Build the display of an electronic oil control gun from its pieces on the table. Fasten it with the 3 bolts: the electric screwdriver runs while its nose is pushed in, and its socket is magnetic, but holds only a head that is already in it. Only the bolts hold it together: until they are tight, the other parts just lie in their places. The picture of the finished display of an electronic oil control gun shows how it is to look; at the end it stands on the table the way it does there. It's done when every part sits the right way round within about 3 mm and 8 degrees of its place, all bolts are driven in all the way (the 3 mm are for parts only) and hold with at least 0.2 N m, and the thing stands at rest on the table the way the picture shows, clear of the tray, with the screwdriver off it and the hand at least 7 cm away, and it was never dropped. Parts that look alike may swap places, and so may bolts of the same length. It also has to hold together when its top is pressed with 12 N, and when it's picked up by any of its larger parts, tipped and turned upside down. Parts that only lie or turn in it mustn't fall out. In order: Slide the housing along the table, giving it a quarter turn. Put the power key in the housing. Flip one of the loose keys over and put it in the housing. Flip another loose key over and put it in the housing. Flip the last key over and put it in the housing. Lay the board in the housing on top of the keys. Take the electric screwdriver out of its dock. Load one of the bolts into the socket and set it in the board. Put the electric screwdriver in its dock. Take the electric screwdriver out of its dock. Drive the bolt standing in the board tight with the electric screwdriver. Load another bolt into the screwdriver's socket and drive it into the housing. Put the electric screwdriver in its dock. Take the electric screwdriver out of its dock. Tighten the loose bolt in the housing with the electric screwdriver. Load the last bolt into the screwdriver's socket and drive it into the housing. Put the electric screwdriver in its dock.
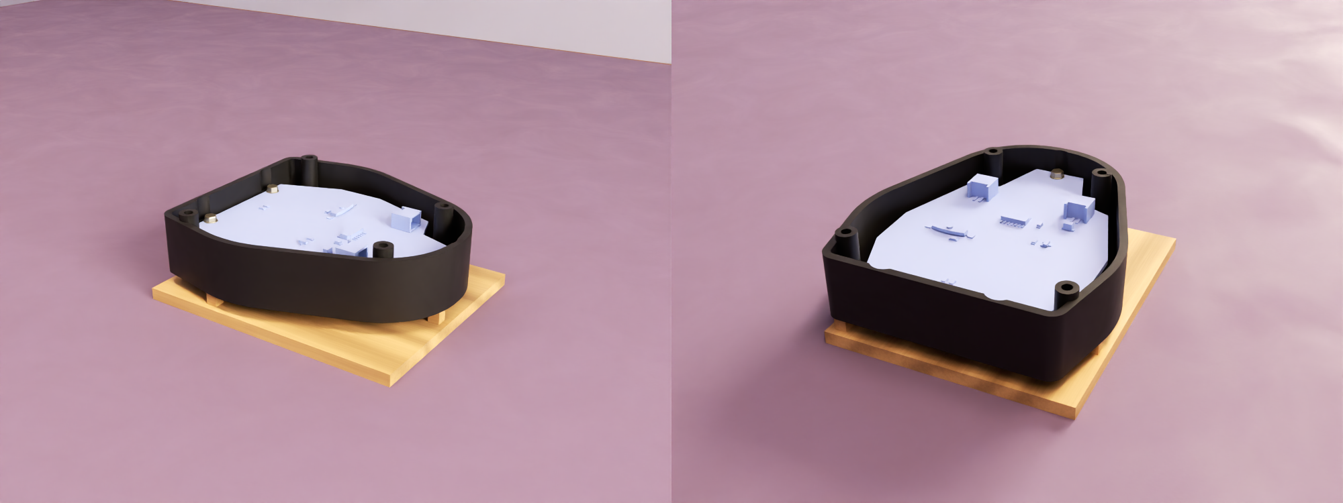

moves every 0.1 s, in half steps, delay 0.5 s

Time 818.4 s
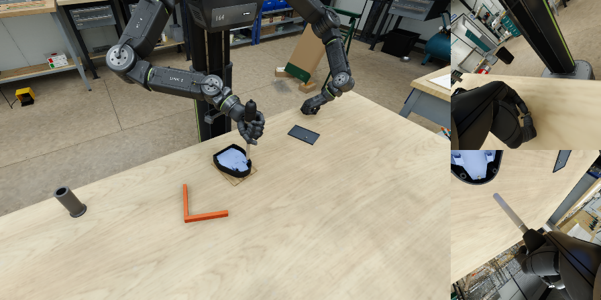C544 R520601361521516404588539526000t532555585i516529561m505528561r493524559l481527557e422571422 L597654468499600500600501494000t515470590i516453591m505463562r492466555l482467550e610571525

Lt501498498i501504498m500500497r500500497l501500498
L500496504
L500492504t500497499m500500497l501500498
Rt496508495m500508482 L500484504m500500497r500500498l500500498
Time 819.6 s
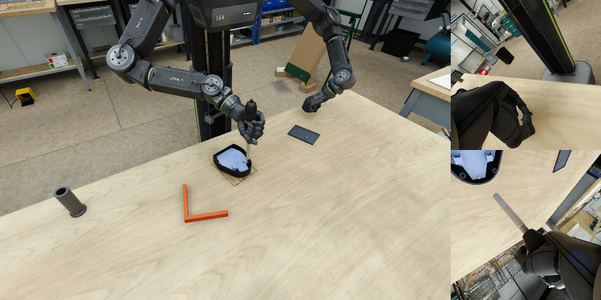C544 R520601361521516404588539526000t531555586i516529561m504528561r493524559l481527557e422571422 L597650468500600500600500494000t514467590i516457591m505463556r492466550l483467546e612569527

Lr499499500
hold
hold
hold
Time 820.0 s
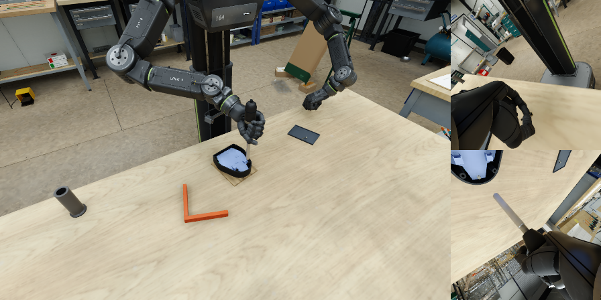C544 R520601361521516404588539526000t531555586i516529561m505528561r493524559l481527557e422571422 L597648468499600500600501494000t515467590i516457591m505462554r492465548l482466544e612568527

Ri502510484m500508481
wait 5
Ri501510485
Rt496508495 Li500504497
hold
Lt500497499
hold
Rt498507494
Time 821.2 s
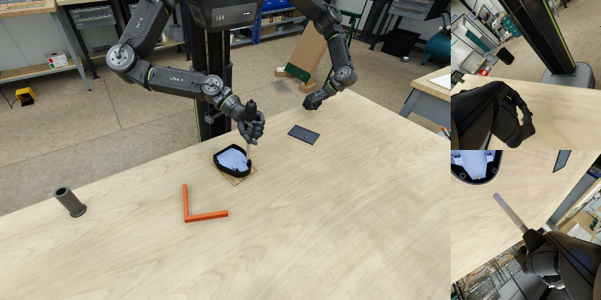C544 R520601361521516404588539526000t531555586i517529561m505528561r493524559l481527557e422571422 L597648468499600500600501494000t515467590i516457592m505462554r491464548l482466544e612568527

Rm499508482
Rt498507495
hold
hold
